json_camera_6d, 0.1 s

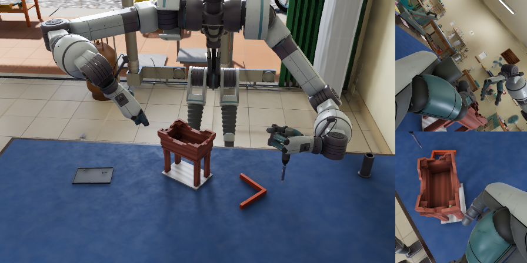R -216 -70 1523, 18 24 95, 51 81 -30, 48, tips 22 12 153, 22 106 155, 9 54 93. L 251 3 1480, -82 -34 46, 57 -39 72, 0, tips 48 -80 126, 30 -52 80, 7 -50 80. Base. Camera 1803, 0 -83 -55
{"right": {"position": [-0.216, -0.070, 1.523], "rotation": [0.843, -0.536, -0.029, 0.505, 0.810, -0.296], "gripper": 0.048, "thumb": [0.022, 0.012, 0.153], "index": [0.022, 0.106, 0.155], "middle": [0.009, 0.054, 0.093]}, "left": {"position": [0.251, 0.003, 1.480], "rotation": [0.066, -0.854, -0.515, 0.574, -0.390, 0.720], "gripper": 0.000, "thumb": [0.048, -0.080, 0.126], "index": [0.030, -0.052, 0.080], "middle": [0.007, -0.050, 0.080]}, "base": [0.000, 0.000, 0.000]}

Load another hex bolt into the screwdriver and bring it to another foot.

{"right": {"position": [-0.194, -0.075, 1.528], "rotation": [0.961, -0.273, -0.055, 0.244, 0.920, -0.307], "gripper": 0.034, "thumb": [0.022, 0.022, 0.153], "index": [0.022, 0.096, 0.155], "middle": [0.009, 0.054, 0.092]}, "left": {"position": [0.251, 0.003, 1.480], "rotation": [0.059, -0.857, -0.511, 0.573, -0.390, 0.720], "gripper": 0.000, "thumb": [0.044, -0.088, 0.119], "index": [0.031, -0.055, 0.070], "middle": [0.007, -0.052, 0.076]}, "base": [0.000, 0.000, 0.000]}
